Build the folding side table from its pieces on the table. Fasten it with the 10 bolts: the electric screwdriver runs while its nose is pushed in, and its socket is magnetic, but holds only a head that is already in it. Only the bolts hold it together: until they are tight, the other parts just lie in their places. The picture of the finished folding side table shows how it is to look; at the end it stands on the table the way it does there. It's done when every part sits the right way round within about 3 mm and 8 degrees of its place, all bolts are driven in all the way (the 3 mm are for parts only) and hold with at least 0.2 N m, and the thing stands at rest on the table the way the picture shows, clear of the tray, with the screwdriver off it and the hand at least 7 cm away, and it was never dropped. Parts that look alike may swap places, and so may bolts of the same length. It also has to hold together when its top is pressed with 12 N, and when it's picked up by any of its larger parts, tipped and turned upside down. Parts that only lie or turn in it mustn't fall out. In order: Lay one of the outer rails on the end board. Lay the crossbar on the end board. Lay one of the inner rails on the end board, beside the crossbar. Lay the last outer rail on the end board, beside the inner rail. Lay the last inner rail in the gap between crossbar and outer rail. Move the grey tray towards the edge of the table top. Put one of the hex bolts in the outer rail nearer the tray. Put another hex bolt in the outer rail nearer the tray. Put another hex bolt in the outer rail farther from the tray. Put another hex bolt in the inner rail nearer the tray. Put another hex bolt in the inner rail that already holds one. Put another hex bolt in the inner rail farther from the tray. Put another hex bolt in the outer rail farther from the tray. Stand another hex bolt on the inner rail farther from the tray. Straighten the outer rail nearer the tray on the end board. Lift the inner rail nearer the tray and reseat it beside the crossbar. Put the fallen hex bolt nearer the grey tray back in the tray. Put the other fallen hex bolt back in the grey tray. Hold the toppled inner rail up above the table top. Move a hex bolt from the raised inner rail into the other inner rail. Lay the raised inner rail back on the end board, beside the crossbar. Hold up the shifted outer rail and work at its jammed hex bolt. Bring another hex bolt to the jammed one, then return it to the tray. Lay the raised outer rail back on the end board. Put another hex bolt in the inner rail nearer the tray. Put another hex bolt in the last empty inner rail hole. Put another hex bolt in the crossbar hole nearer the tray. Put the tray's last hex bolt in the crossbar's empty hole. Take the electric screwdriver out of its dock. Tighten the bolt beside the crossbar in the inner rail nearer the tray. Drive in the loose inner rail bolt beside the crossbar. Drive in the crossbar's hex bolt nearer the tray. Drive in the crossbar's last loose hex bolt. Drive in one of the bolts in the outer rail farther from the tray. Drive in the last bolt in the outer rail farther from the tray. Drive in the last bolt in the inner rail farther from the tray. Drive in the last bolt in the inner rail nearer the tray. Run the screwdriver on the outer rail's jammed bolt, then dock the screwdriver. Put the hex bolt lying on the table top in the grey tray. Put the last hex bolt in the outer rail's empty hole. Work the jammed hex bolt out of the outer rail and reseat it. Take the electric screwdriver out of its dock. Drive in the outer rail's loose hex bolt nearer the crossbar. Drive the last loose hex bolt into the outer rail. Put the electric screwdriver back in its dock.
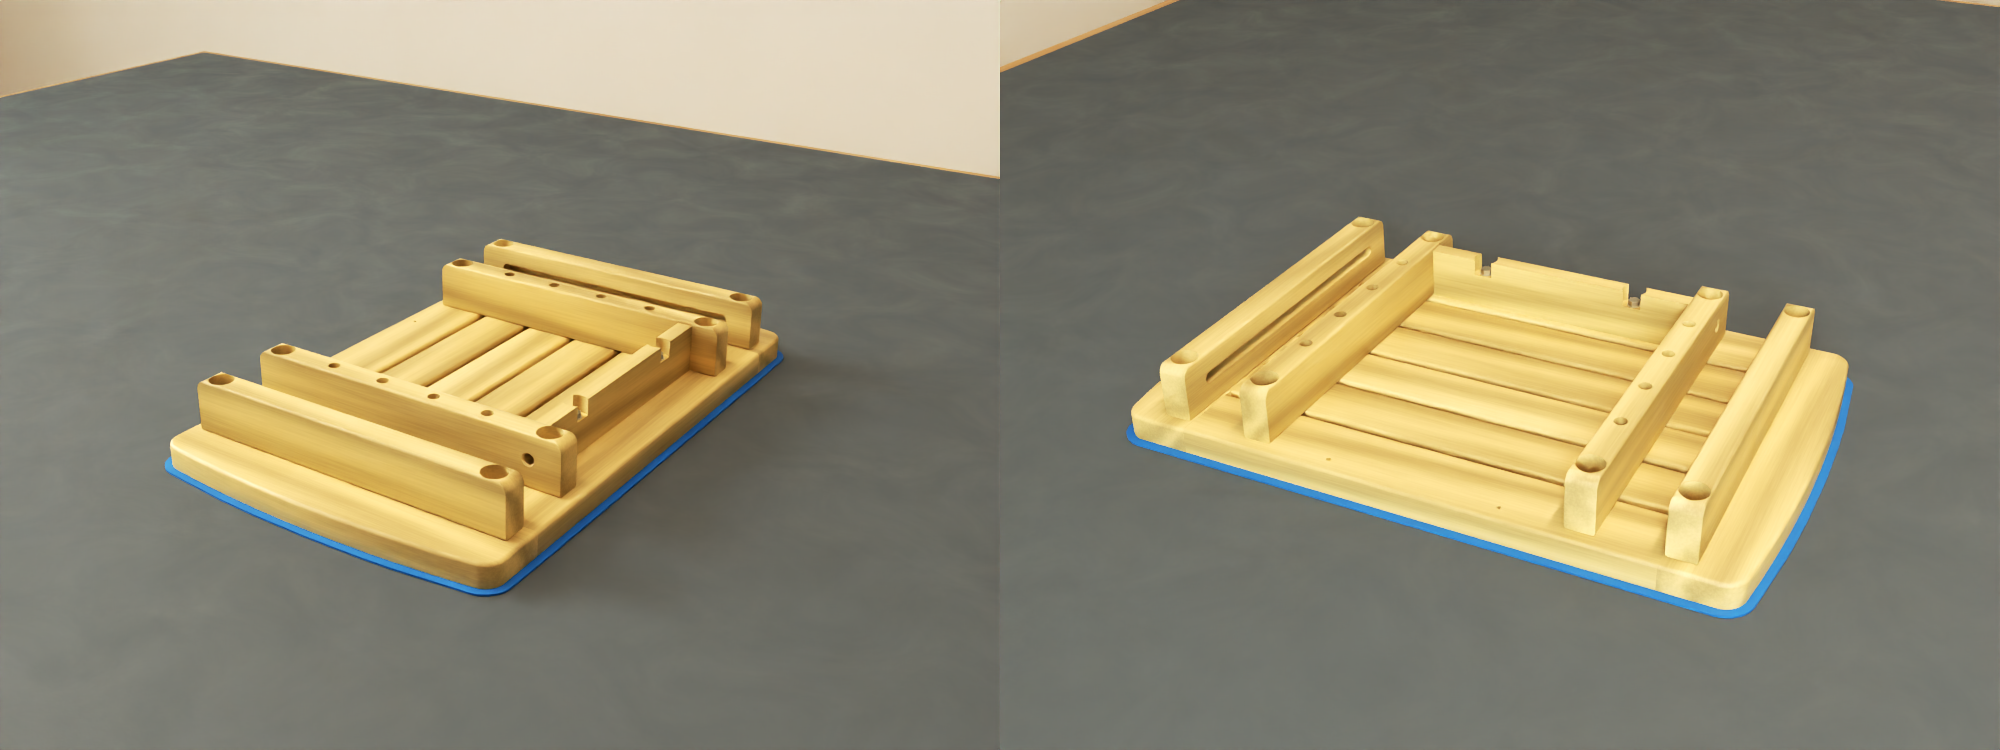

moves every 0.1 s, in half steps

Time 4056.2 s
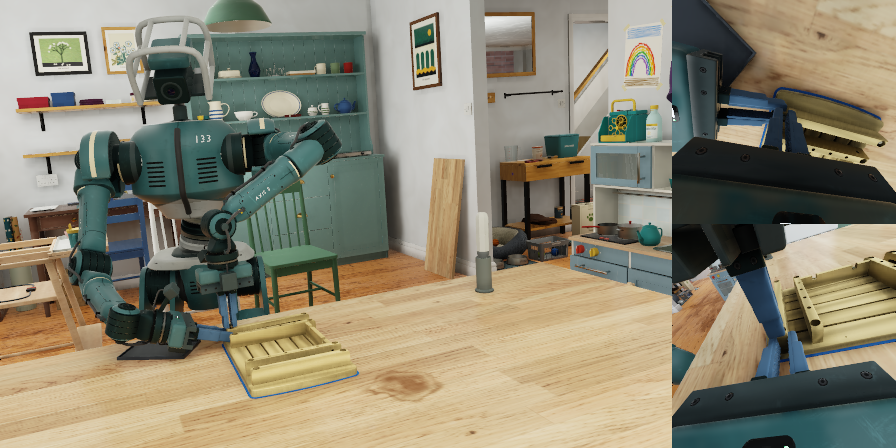C509 R437604555589532533535502406013e349572598 L437598556501600499591500542006e491507593

hold
hold
hold
hold
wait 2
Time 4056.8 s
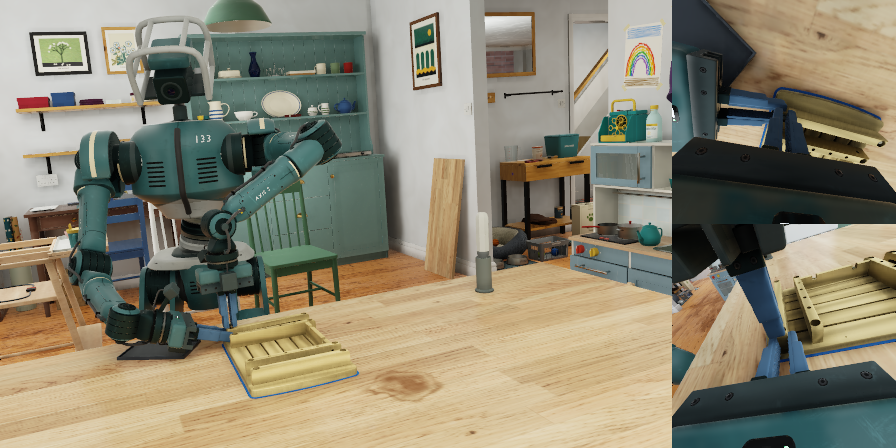C509 R437604555589532533535502406013e349572598 L437598556501600499591500542006e491507593

hold
hold
hold
hold
hold
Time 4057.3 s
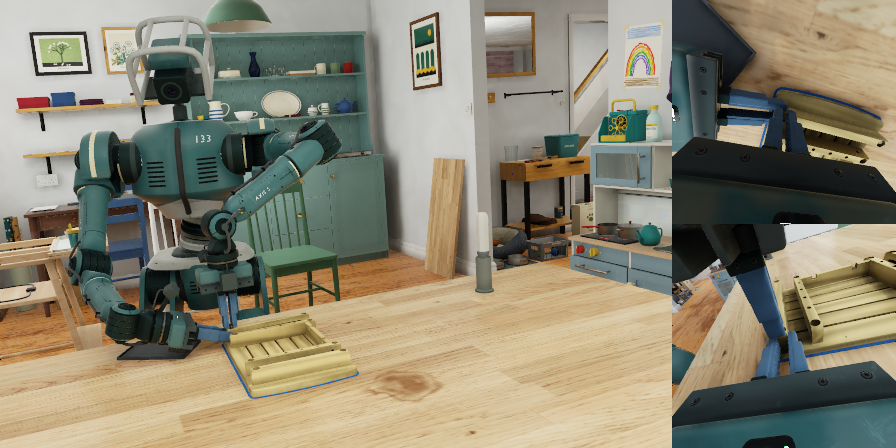C509 R437604555589532533535502406013e349572598 L437598556501600499591500542006e491507593

hold
hold
hold
hold
hold
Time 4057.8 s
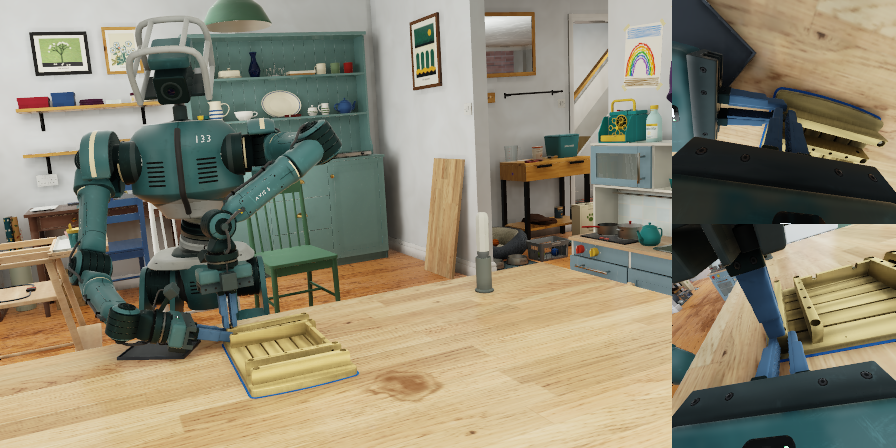C509 R437604555589532533535502406013e349572598 L437598556501600499591500542006e491507593

hold
hold
hold
hold
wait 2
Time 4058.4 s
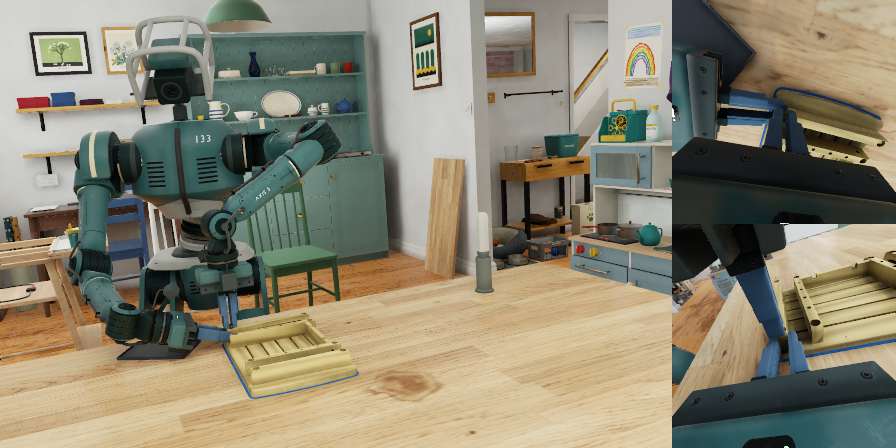C509 R437604555589532533535502406013e349572598 L437598556501600499591500542006e491507593

hold
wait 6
R496514502
hold
hold
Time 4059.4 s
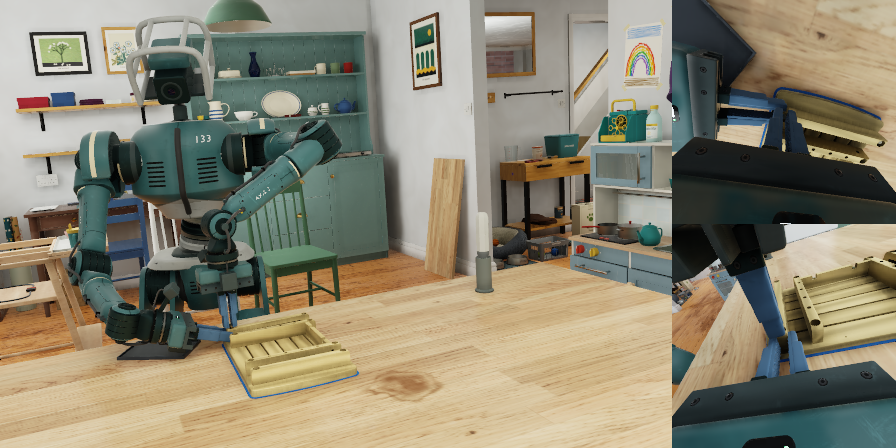C509 R437604555589532533534502406013e349572598 L437598556501600499591500542006e491507593

hold
hold
hold
hold
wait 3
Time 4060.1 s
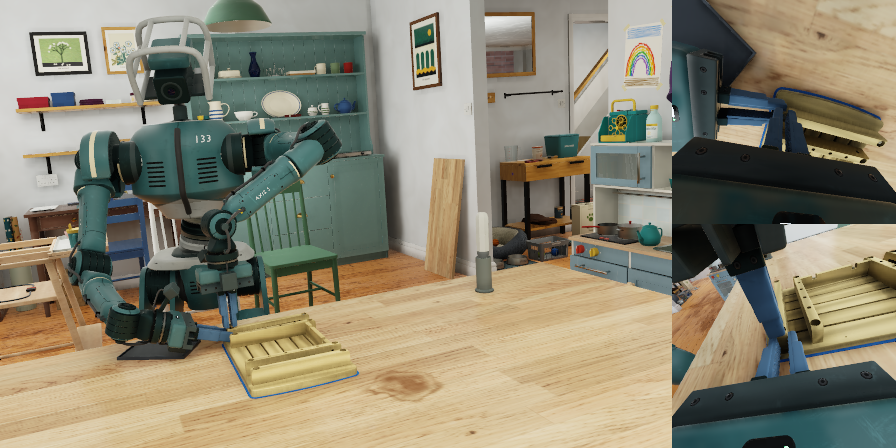C509 R437604555589532533534502406013e348572598 L437598556501600499591500542006e491507593

hold
hold
hold
hold
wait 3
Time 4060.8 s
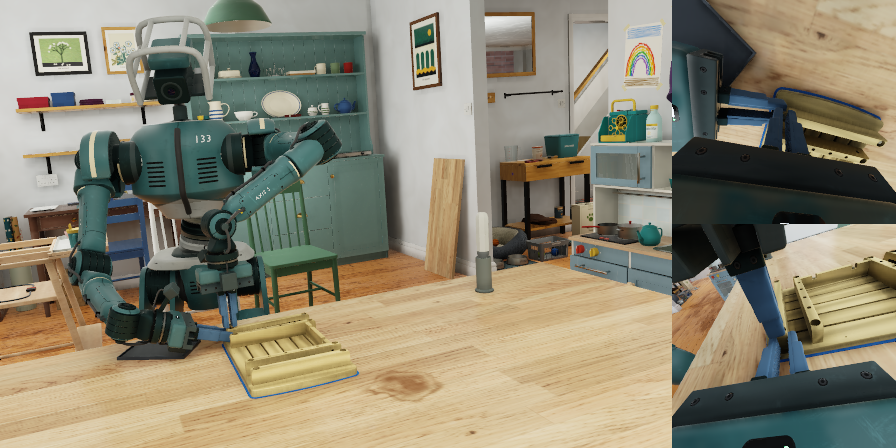C509 R437604555589532533534502406013e348572598 L437598556501600499591500542006e491507593

hold
hold
hold
hold
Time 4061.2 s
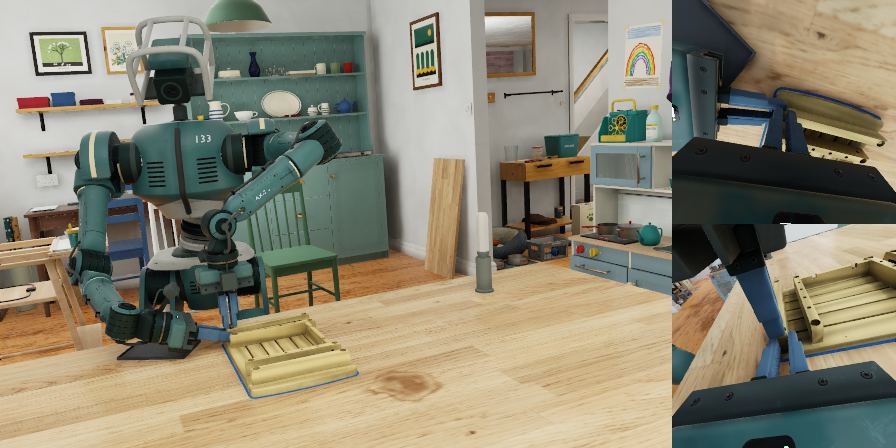C509 R437604555589532533534502406013e348572598 L437598556501600499591500542006e491507593

hold
hold
hold
hold
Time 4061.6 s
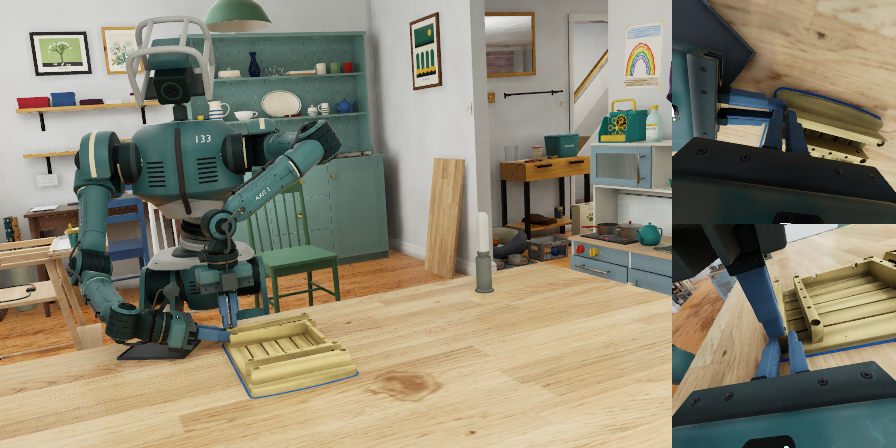C509 R437604555589532533534502406013e348572598 L437598556501600499591500542006e491507593

hold
hold
hold
hold
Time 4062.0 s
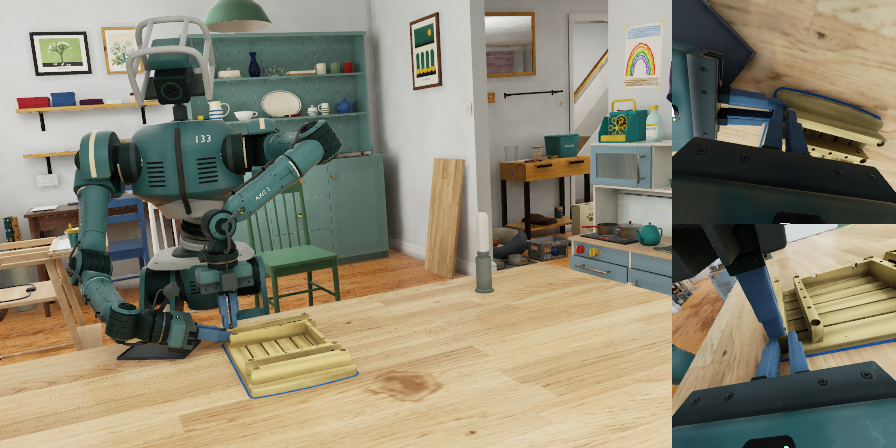C509 R437604555589532533534502406013e348572598 L437598556501600499591500542006e491507593

hold
hold
hold
hold
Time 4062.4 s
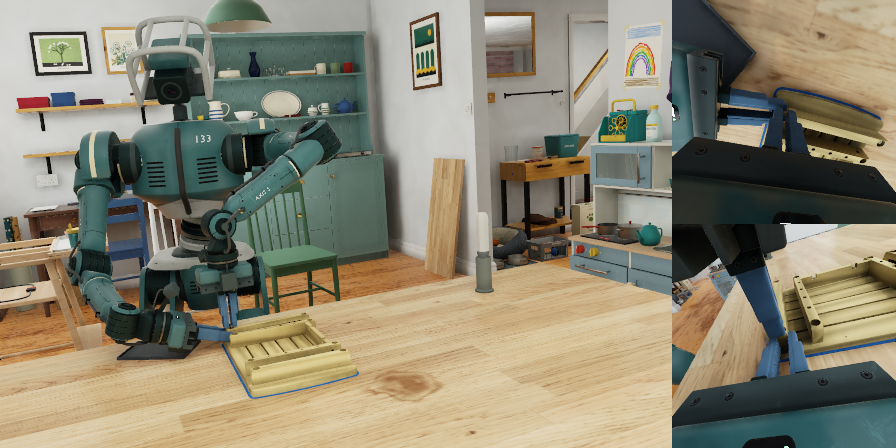C509 R437604555589532533534502406013e348572598 L437598556501600499591500542006e491507593

hold
hold
hold
hold
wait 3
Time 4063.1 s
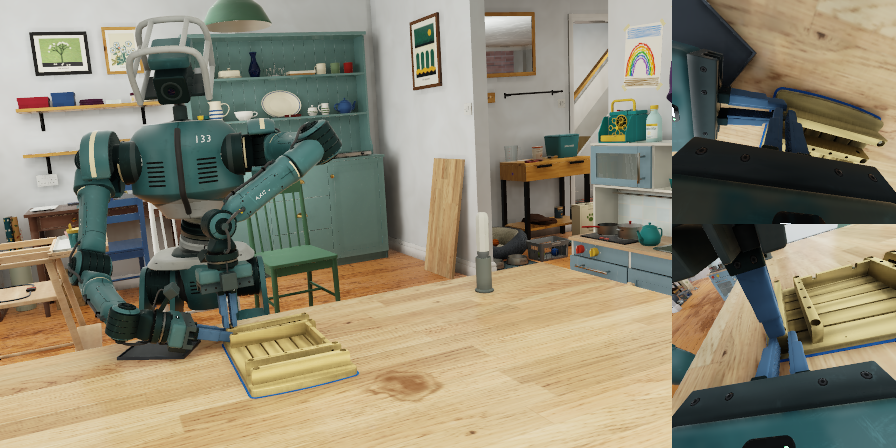C509 R437604555589532533534501406013e348572598 L437598556501600499591500542006e491507593

hold
hold
hold
hold
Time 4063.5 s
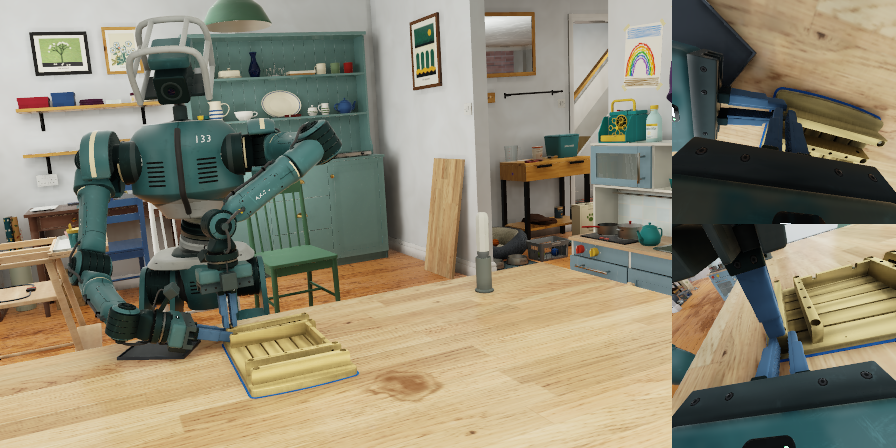C509 R437604555589532533534501406013e348572598 L437598556501600499591500542006e491507593

hold
hold
hold
hold
hold
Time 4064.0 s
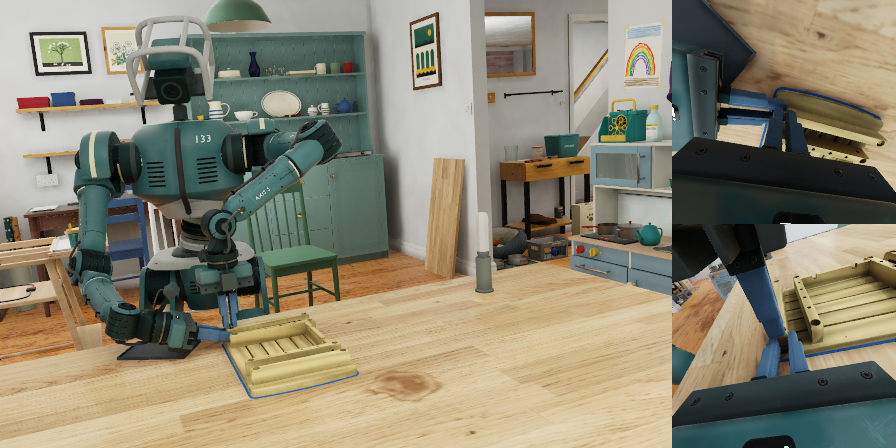C509 R437604555589532533534501406013e348572598 L437598556501600499591500542006e491507593

hold
hold
hold
hold
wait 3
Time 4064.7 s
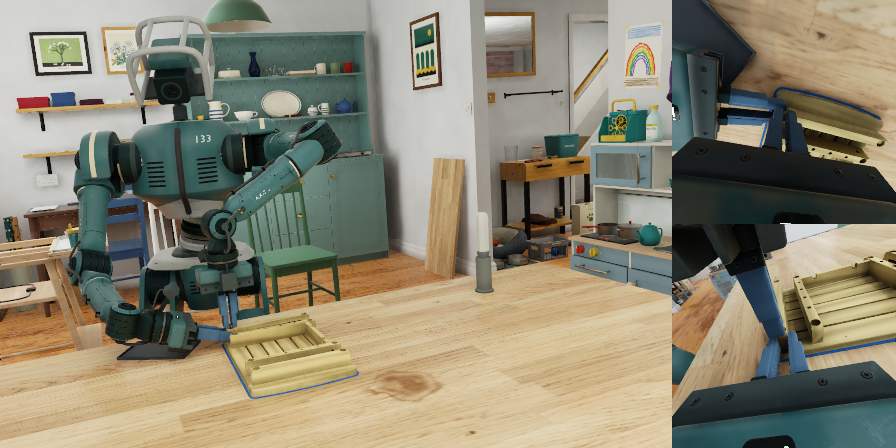C509 R437604555589532533534501406013e348572598 L437598556501600499591500542006e491507593

hold
hold
hold
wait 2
R498516503 L501494498
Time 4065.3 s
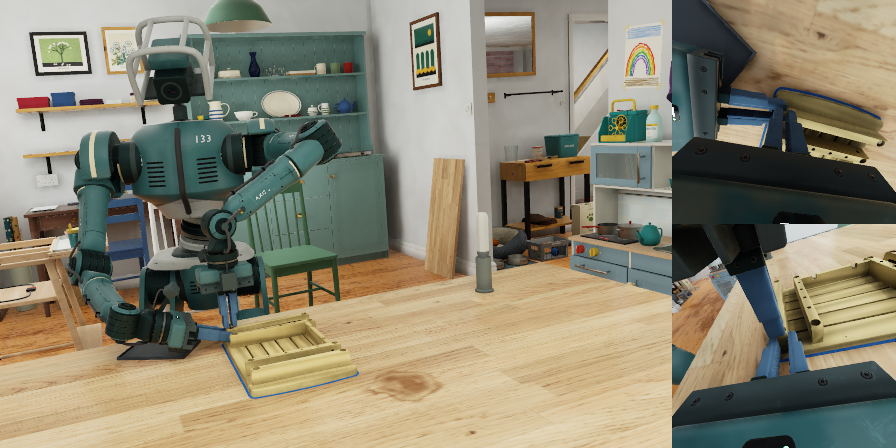C509 R437604555589532533534501406013e348572598 L437598556501600499591500542006e491507593

hold
hold
hold
hold
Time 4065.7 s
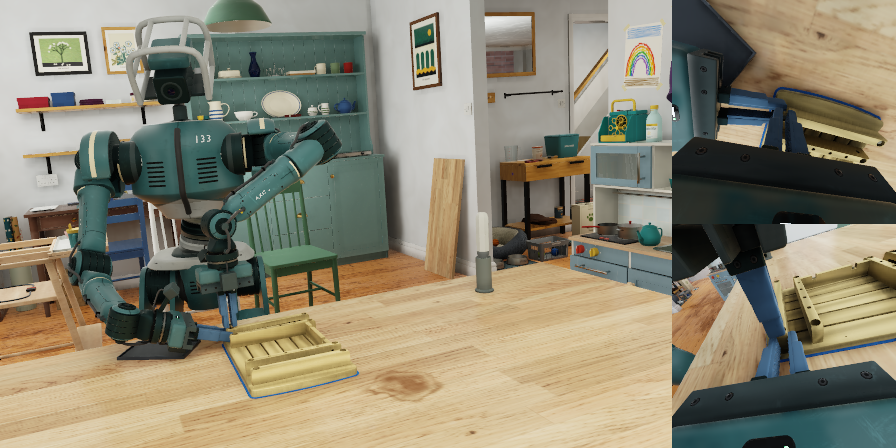C509 R437604555589532533534502406013e349572598 L437598556501600499591500542006e491507593

hold
hold
hold
hold
hold
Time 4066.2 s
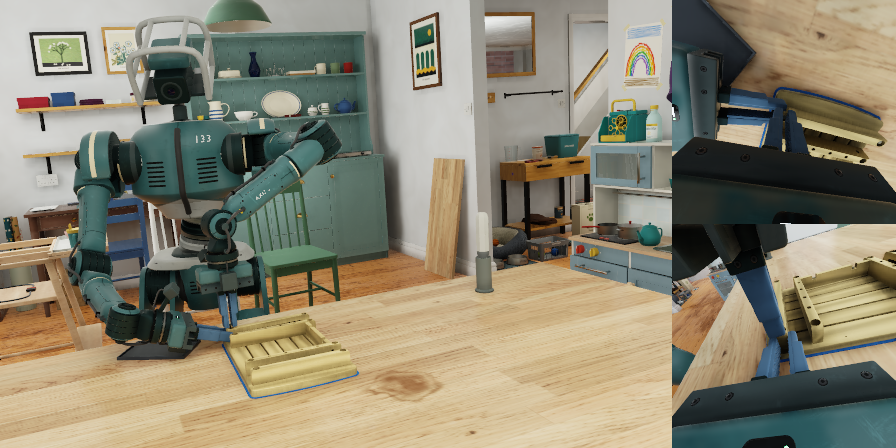C509 R437604555589532533534502406013e349572598 L437598556501600499591500542006e491507593

hold
hold
hold
hold
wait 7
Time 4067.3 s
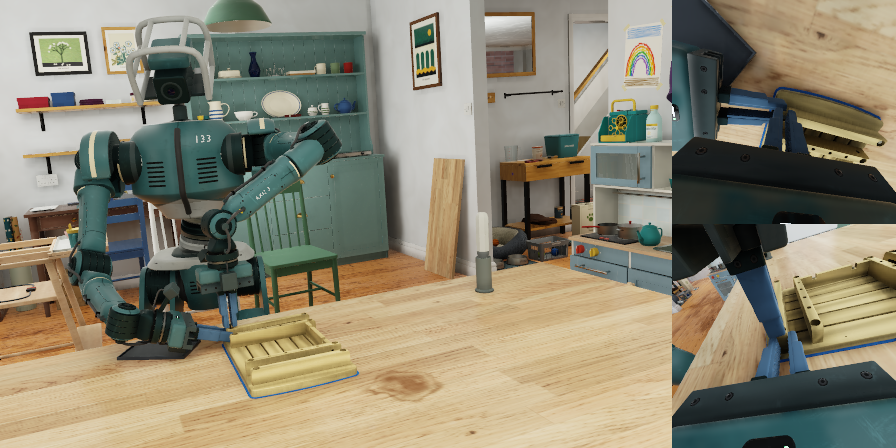C509 R437604555589532533534502406013e349572598 L437598556501600499591500542006e491507593

hold
hold
hold
hold
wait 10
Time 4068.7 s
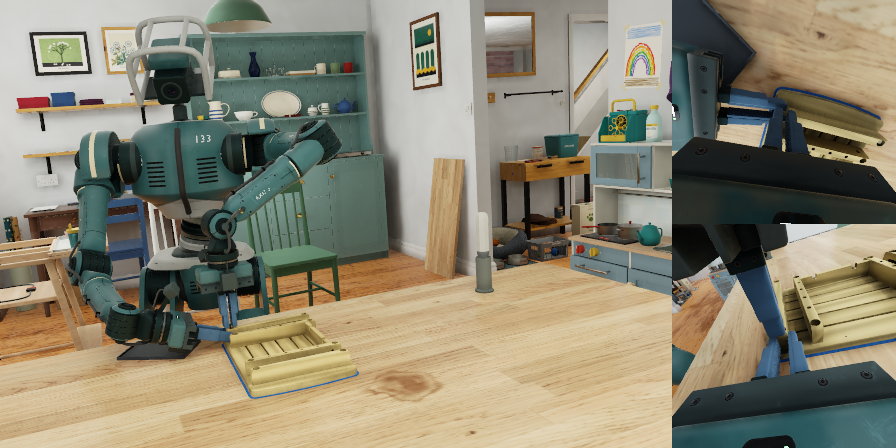C509 R437604555589532533534502406013e349572598 L437598556501600499591500542006e491507593

hold
hold
hold
hold
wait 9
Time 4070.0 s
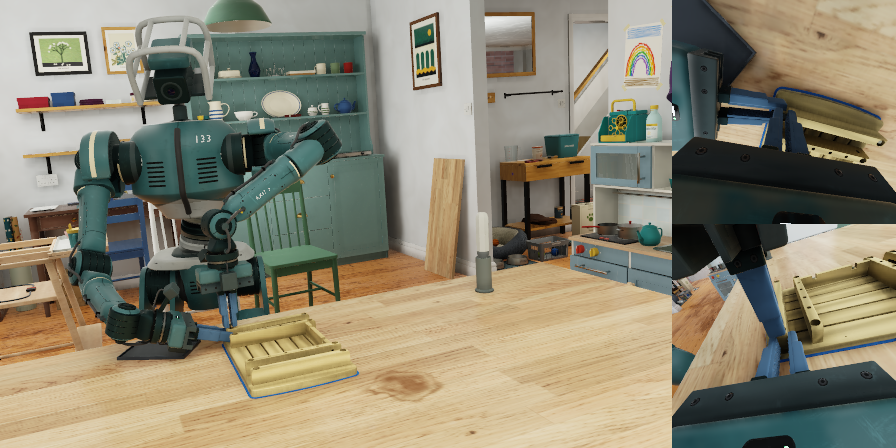C509 R437604555589532533534502406013e349572598 L437598556501600499591500542006e491507593

hold
hold
hold
hold
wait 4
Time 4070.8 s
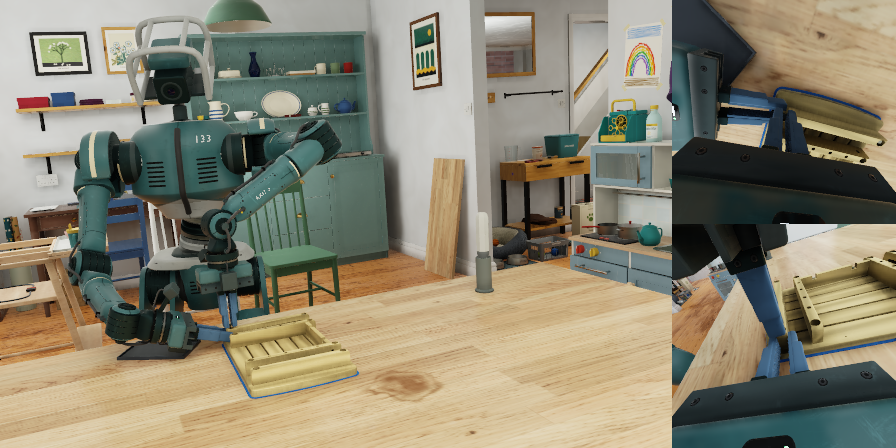C509 R437604555589532533534502406013e349572598 L437598556501600499591500542006e491507593

hold
hold
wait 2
R498514503 L498494499
hold
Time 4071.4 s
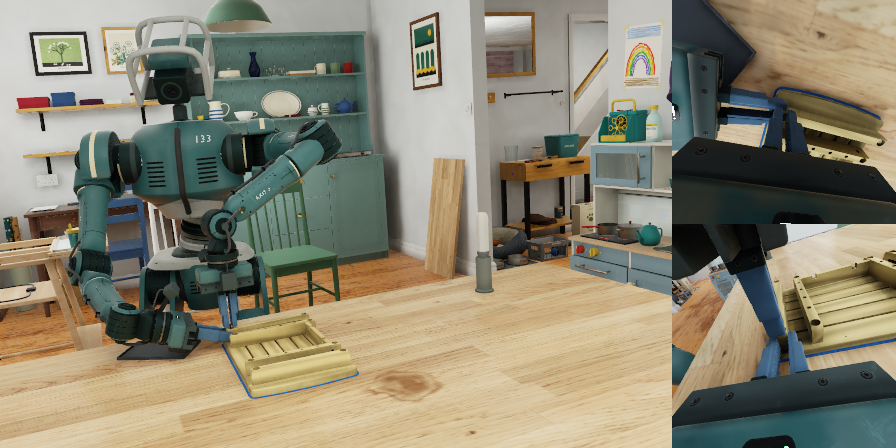C509 R437604555589532533534502406013e349572598 L437598556501600499591499542006e491507593

hold
hold
hold
hold
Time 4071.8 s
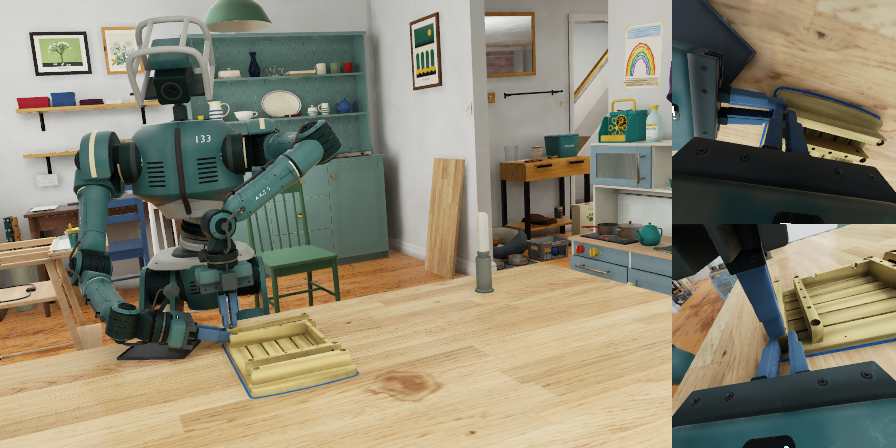C509 R437604555589532533534502406013e348572598 L437598556501600499591499542006e491507593

hold
hold
hold
hold
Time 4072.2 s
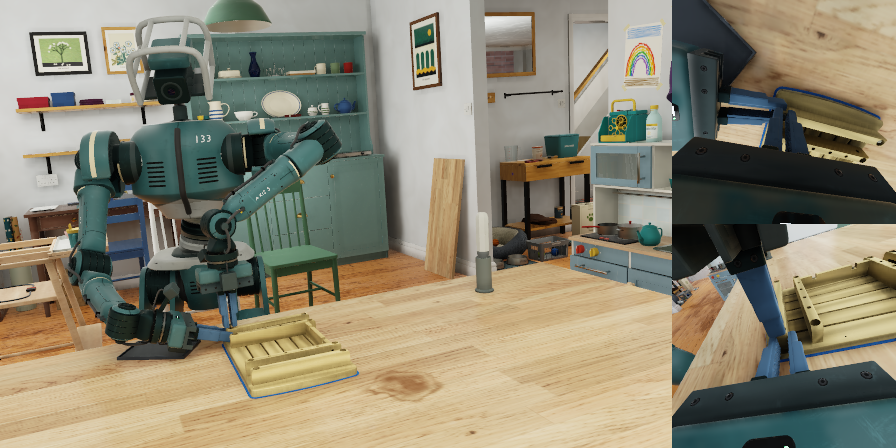C509 R437604555589532533534502406013e348572598 L437598556501600499591499542006e491507593

hold
hold
hold
hold
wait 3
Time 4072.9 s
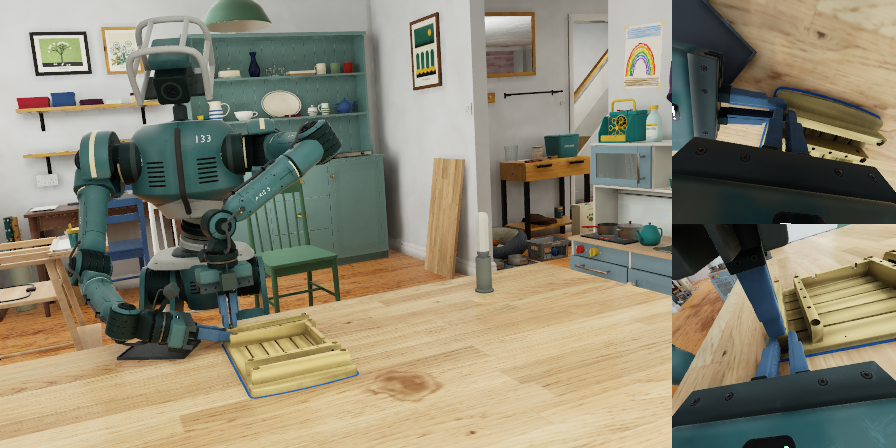C509 R437604555589532533534502406013e348572598 L437598556501600499591499542006e491507593

hold
hold
hold
hold
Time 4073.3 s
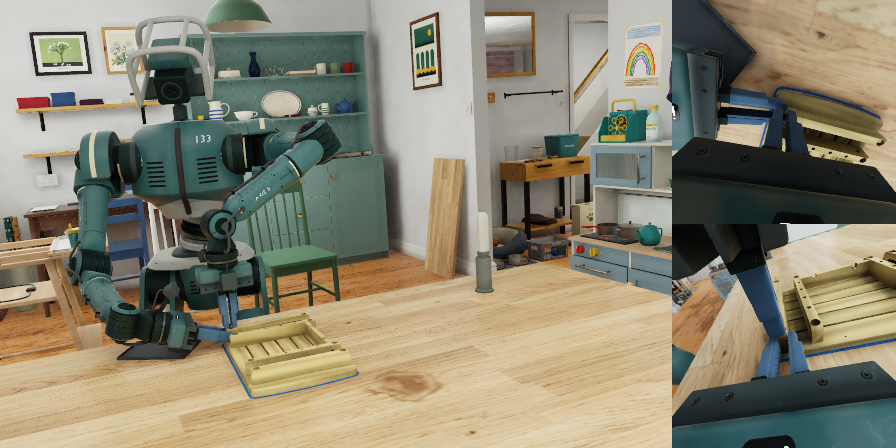C509 R437604555589532533534502406013e348572598 L437598556501600499591499542006e491507593

hold
hold
hold
hold
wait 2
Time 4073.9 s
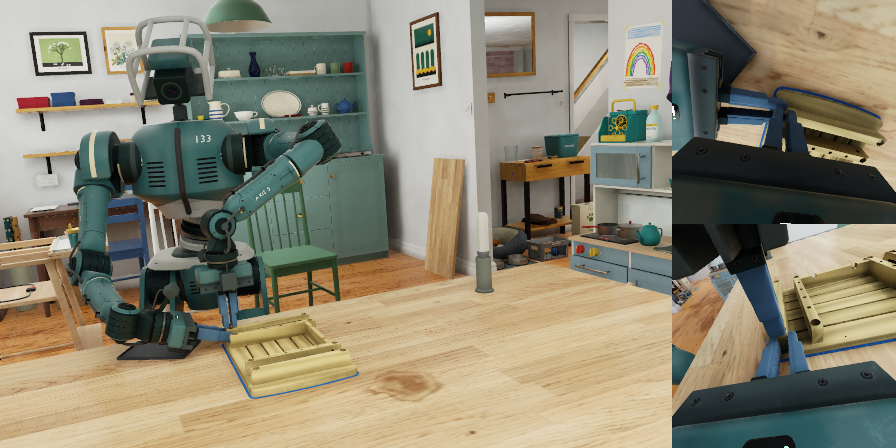C509 R437604555589532533534502406013e348572598 L437598556501600499591499542006e491507593

hold
hold
hold
hold
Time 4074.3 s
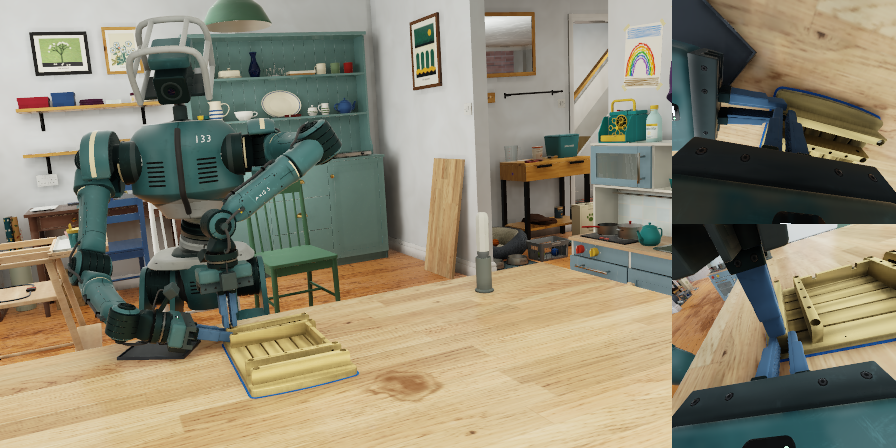C509 R437604555589532533534502406013e348572598 L437598556501600499591499542006e491507593

hold
hold
hold
hold
hold
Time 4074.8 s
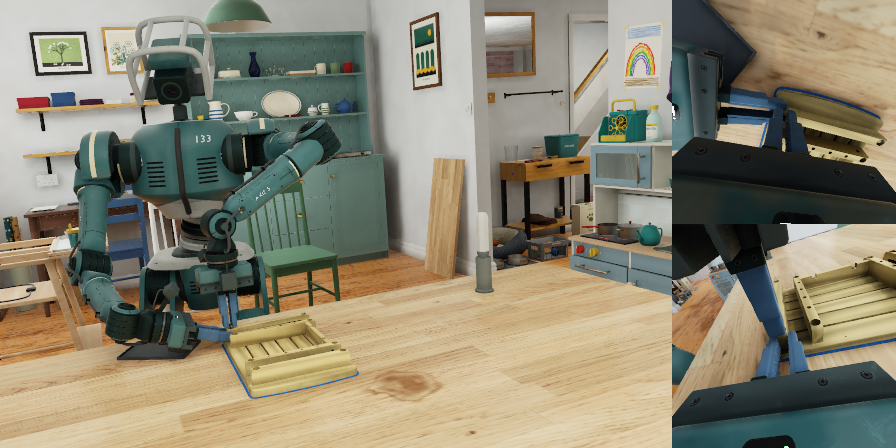C509 R437604555589532533534502406013e348572598 L437598556501600499591499542006e491507593

hold
hold
hold
hold
hold
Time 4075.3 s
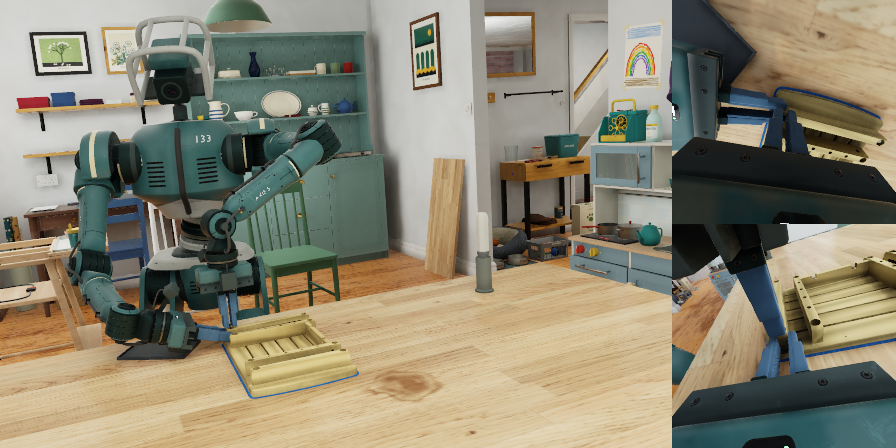C509 R437604555589532533534502406013e348572598 L437598556501600499591499542006e491507593

hold
hold
hold
hold
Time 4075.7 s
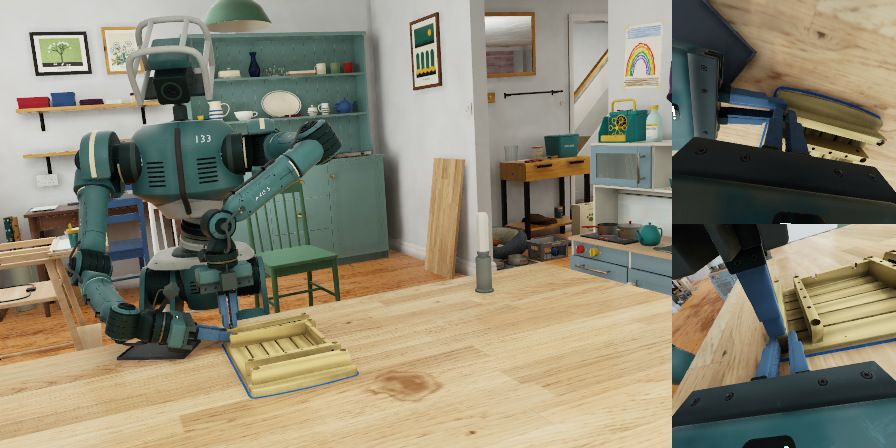C509 R437604555589532533534502406013e348572598 L437598556501600499591499542006e491507593

hold
hold
hold
hold
hold
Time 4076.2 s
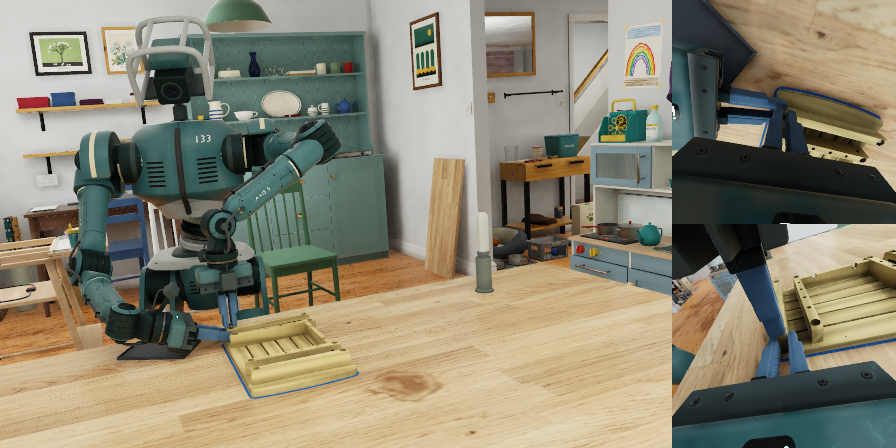C509 R437604555589532533534502406013e348572598 L437598556501600499591499542006e491507593

hold
hold
hold
hold
hold
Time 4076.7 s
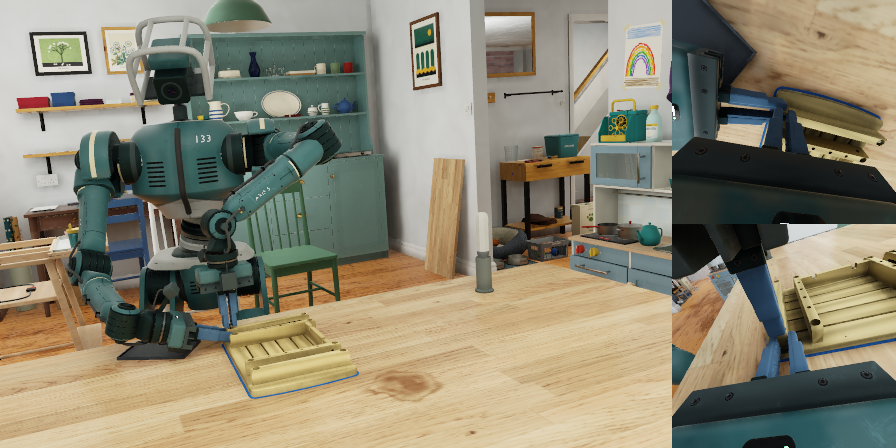C509 R437604555589532533534502406013e348572598 L437598556501600499591499542006e491507593

hold
hold
hold
hold
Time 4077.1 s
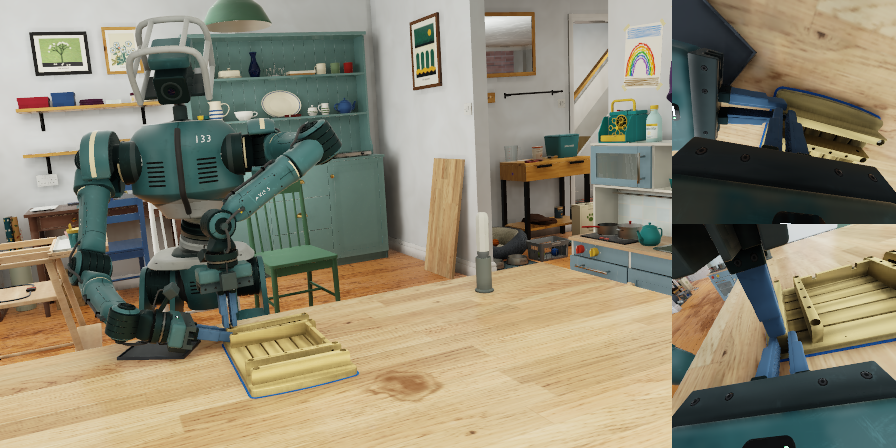C509 R437604555589532533534502406013e348572598 L437598556501600499591499542006e491507593

hold
hold
L500494500
hold
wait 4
